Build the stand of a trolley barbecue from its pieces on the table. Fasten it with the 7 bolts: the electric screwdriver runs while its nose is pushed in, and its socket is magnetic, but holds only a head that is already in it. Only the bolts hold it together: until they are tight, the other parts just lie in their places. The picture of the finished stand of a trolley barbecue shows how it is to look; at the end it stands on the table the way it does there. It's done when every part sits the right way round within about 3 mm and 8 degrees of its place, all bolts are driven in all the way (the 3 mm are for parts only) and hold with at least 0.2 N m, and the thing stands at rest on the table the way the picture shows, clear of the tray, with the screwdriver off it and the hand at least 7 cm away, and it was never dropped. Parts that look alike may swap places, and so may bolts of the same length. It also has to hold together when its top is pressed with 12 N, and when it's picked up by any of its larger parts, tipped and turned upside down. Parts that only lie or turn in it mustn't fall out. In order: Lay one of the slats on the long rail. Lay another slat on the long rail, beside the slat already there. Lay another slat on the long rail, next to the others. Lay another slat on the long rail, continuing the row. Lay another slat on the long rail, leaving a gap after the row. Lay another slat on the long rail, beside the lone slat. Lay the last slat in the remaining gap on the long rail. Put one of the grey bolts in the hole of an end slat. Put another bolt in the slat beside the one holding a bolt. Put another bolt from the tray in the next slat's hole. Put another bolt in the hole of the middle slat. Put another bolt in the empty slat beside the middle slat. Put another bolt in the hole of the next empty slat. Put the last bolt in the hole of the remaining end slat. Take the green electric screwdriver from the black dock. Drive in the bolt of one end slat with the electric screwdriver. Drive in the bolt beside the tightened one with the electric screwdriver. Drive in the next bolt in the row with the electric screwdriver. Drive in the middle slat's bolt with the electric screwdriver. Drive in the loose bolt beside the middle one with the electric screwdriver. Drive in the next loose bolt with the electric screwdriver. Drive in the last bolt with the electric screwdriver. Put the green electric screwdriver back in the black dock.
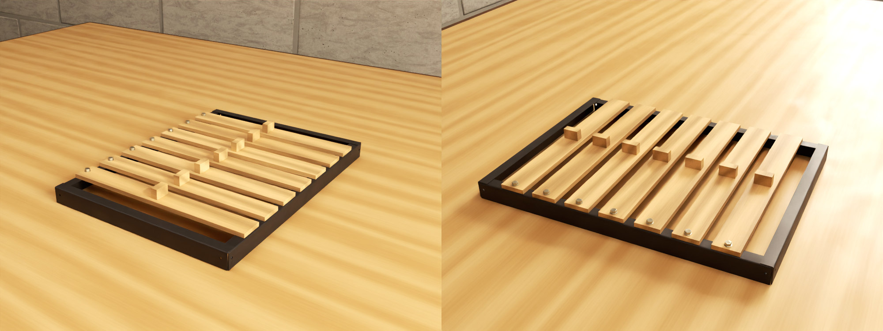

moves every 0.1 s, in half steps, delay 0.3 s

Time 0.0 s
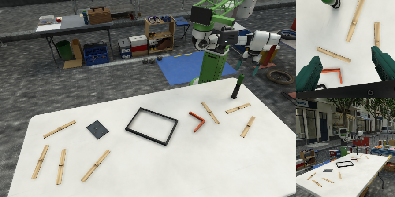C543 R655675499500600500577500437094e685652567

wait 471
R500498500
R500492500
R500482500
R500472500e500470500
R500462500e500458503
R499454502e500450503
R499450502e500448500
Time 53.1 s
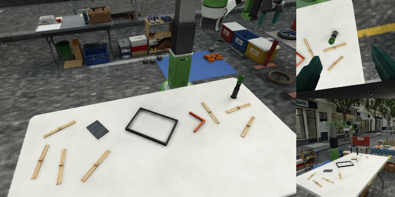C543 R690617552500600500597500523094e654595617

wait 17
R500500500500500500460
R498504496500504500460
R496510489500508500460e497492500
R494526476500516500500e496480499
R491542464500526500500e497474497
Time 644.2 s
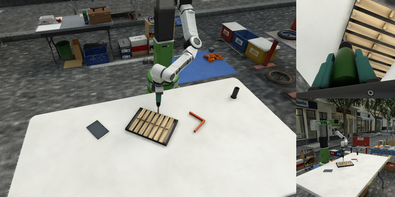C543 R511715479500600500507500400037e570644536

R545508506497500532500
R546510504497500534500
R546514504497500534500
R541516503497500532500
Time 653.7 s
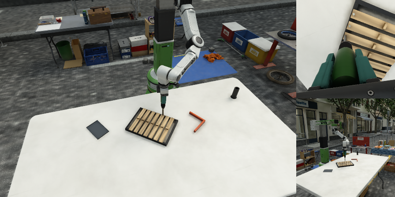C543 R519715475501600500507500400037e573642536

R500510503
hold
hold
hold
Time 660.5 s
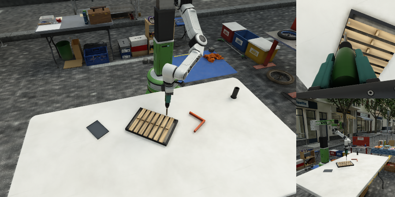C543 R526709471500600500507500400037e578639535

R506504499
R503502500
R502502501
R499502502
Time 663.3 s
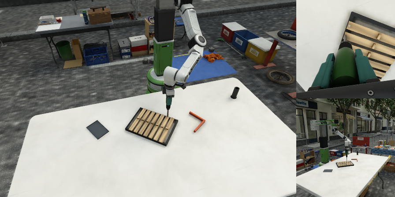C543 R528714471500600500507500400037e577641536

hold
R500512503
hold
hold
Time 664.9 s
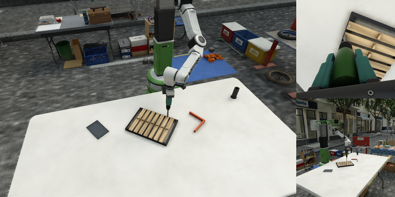C543 R527715471500600500507500400037e576641536

R502510501
hold
hold
hold
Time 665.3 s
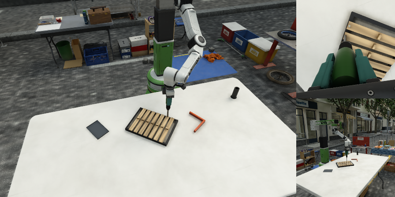C543 R527715471500600500507500400037e576641536

hold
R502510501
hold
hold
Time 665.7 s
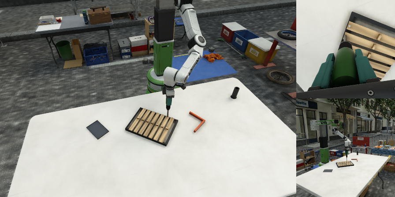C543 R527715471500600500508500400037e576641536

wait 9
R503508503499500502500
R509502502499500507500
R519498503498500514500
R529500503498500522500e549518525
R536504507498500527500
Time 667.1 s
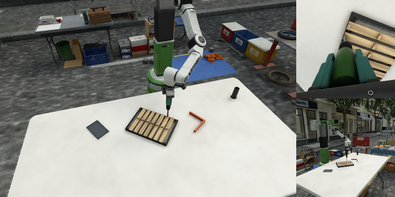C543 R528715471499600500507500400037e577641536

R542506506497500532500
R543510505497500534500
R546514504497500534500
R543514505497500532500
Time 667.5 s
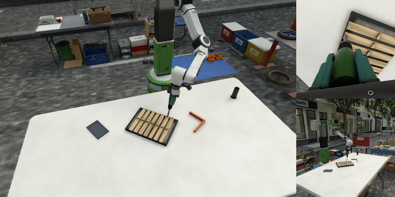C543 R533714471484599499507500400037e586645541

R536514504497500529500
R527512502499500523500
R517504501498500514500
R507492501
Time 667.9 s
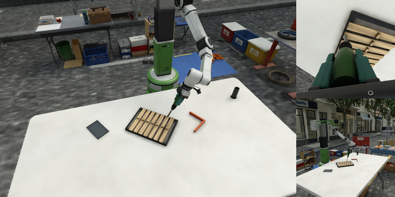C543 R542717472460591497507500400037e595653551

R495478496501500493500
R487466494501500483500
R478462492502500476500
R475462490503500468500e492456457
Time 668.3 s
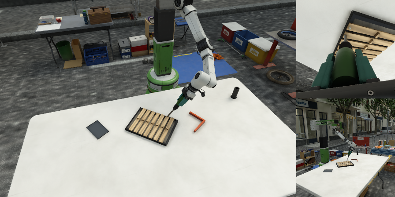C543 R546718472449586496507500400037e596655554

R472468487504500464500
R472476487504500464500
R471484489503500466500
R472490487501500470500
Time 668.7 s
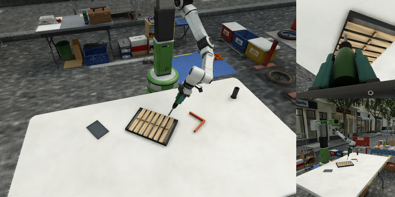C543 R543711471465594497507500400037e595649548

R478494489502500476500
R485498493501500480500
R490500497
R495500496499500494500
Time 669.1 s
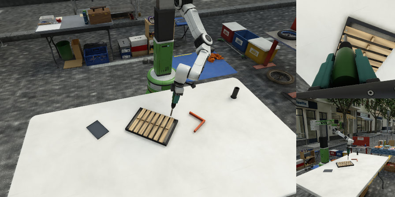C543 R536708468490599499507500400037e586640538

R501502498
hold
hold
R499498502
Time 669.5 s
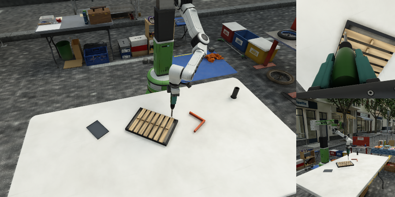C543 R534708467500600500508500400037e580637535

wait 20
R503498500
R504502501
R507506501
R506506502
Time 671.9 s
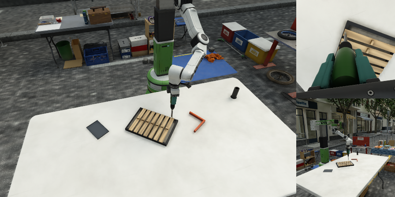C543 R534709467500600500507500400037e580637535

R504504501
R503502500
R502502501
R500502500
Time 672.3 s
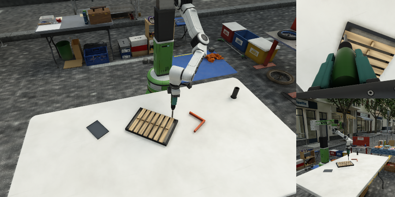C543 R535710467500600500507500400037e581638535

R500502500
R500500500
R499500502
hold
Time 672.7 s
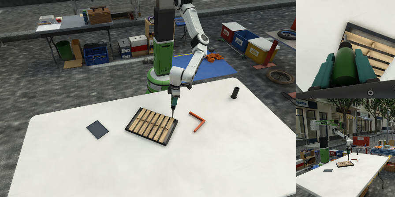C543 R536711467500600500507500400037e580638535

R500500500
R500500500
R500502500
R500502500
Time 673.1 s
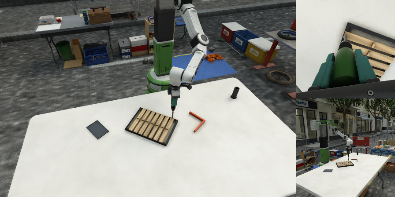C543 R536712467500600500507500400037e580639535

R500504500
R500508500
R500510500
R500510500
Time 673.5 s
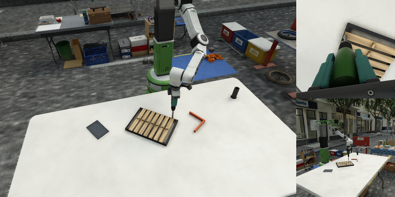C543 R536713467500600500507500400037e580639535

R500510500
R499510502
R500510503
R502510501
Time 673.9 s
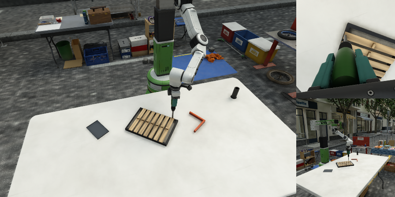C543 R536713467500600500507500400037e579639535

R502510501
hold
hold
hold
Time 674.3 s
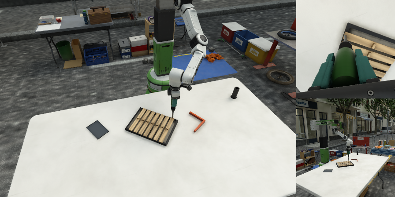C543 R536714467500600500507500400037e579639535

R499510502
hold
R500510503
hold
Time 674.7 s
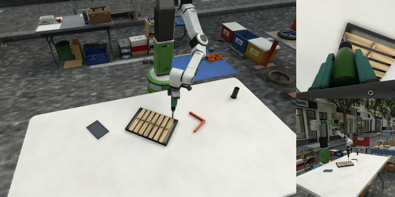C543 R536714467500600500507500400037e579639535

hold
R500510500
hold
hold
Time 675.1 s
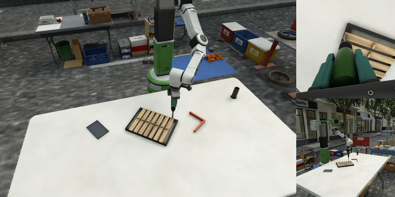C543 R536714467500600500507500400037e579639535

hold
hold
R500510503
hold
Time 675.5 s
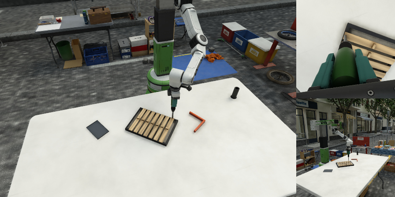C543 R536714467500600500507500400037e579639535

hold
R500510500
hold
hold
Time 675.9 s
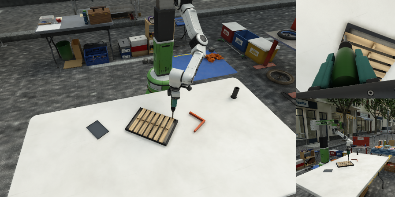C543 R536714467500600500507500400037e579639535

R502510501
hold
hold
hold
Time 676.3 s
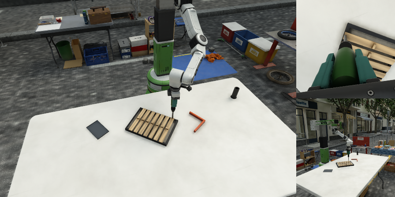C543 R536715467500600500507500400037e578639535

hold
hold
R500510503
hold
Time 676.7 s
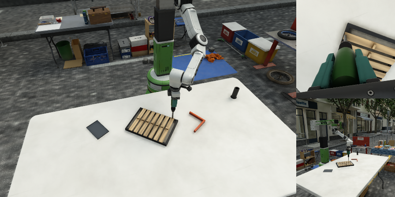C543 R536715467500600500507500400037e578639535

hold
hold
hold
hold
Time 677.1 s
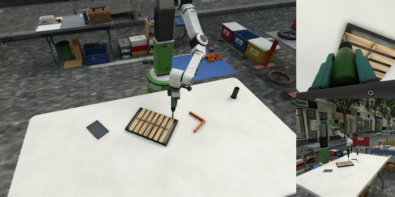C543 R536715467500600500508500400037e579639535

hold
hold
hold
hold
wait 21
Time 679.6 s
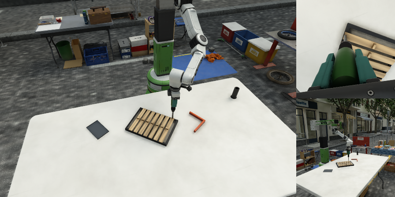C543 R536715467500600500507500400037e579639535

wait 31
R506506502501500506500
R515500504498500512500
R526498503497500519500
R534502503497500526500
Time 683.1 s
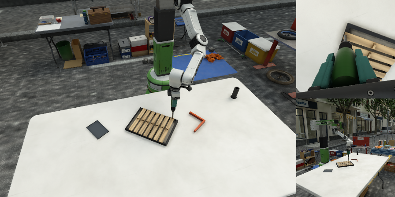C543 R536715467500600500507500400037e579639535

R541508503497500532500
R546512504497500534500
R546514504497500534500e537526536
R544514503499500533500
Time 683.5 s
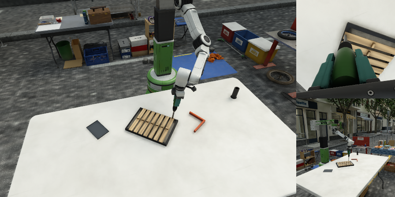C543 R540714467490599499507500400037e587643540

R539516504497500529500
R532516503497498526500
R522510502499500517500
R513500500498500509500
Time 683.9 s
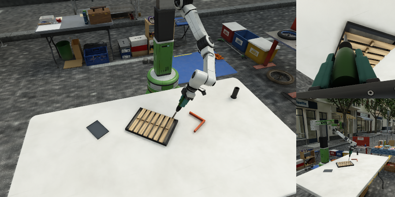C543 R549716468465594498507500400037e595649547

R504482501
R506464502
R521450512501500498500
R542444525501500496500
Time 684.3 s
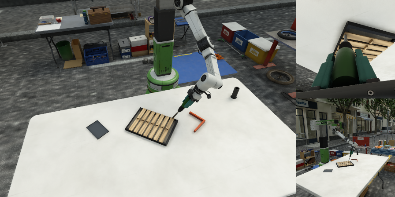C543 R555718468449586497507500400037e596651550

R564452535502500491500e557494534
R579464545502500488500
R588472547503500487500
R591474550502500486500
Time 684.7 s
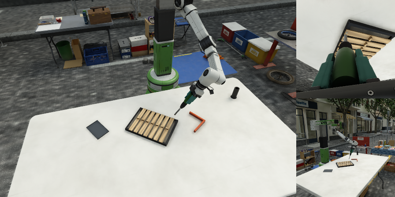C543 R560709470451587496508500400037e602651554

R593478548502502486500
R594480547502500486500e549486544
R592480545503500487500
R591478547503500487500
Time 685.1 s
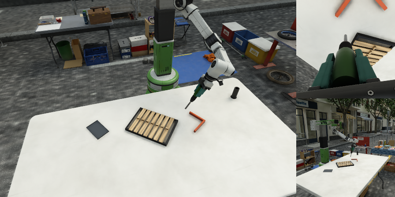C543 R577703480460592497508500400037e614650564

R588480547502500486500
R591480547502500486500
R593478548502500486500e541480547
R594478550502500486500
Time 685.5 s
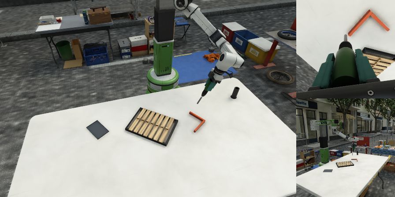C543 R597699490469595498507500400037e624648573

R593476551502500486500
R593476551502500486500
R593476551502500486500
R593476551500500487500e528472547
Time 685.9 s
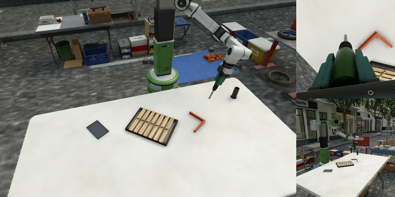C543 R614696498479598498508500400037e632645583

R591478550502502488500
R591478547502500488500
R590482549502500488500
R588484550500500490500
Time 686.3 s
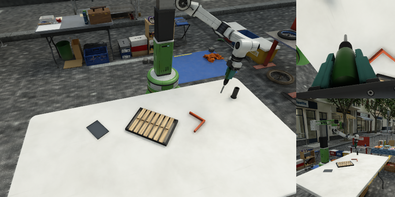C543 R637691511490600499508500400037e638640593

R581492546
R572500539500500497500
R555524528e504496517
R536548517
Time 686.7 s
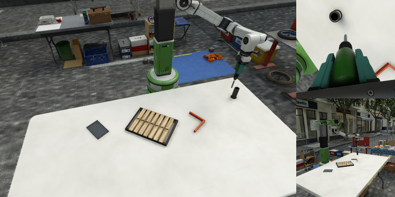C543 R656687521498600500507500400037e642635602

R518566510
R506568505
R502564501
R502556501
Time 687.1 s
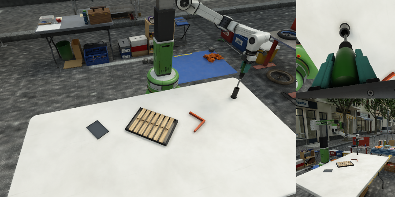C543 R668691527499600500507500400037e643635606

R502544501
R499530502
R497520500
R497518500
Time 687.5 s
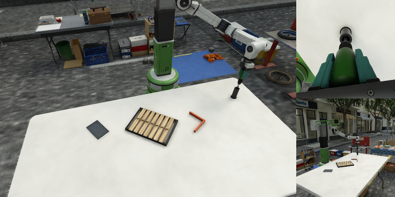C543 R669707528499600500507500400037e640641605

R498510499
hold
R500496500
hold
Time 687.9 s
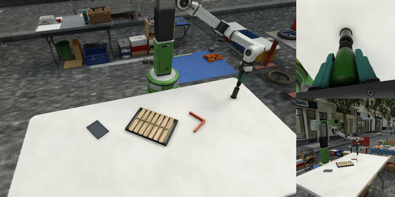C543 R669713528499600500507500400037e638643604

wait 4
R500500500
R500504500
R498508499
R497508500
R499508502
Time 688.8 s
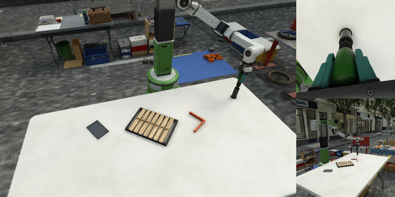C543 R669714528499600500507500400037e638643604

R502508501
R500508500
R500506500
R500504500
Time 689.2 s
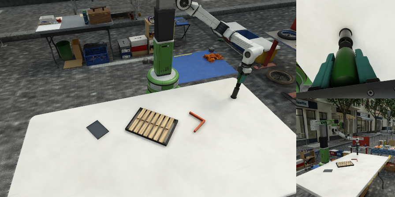C543 R669716528499600500507500400037e638644603

R500502500
R499502502
hold
R500502503
